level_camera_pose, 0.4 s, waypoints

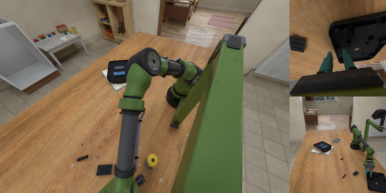R -125 490 -119, -34 88 -32, 69 1 -72, 33. Camera 537, 0 81 59, 100 0 0
R469623220466588468569501428033

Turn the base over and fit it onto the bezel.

R469628220466588468569500428033
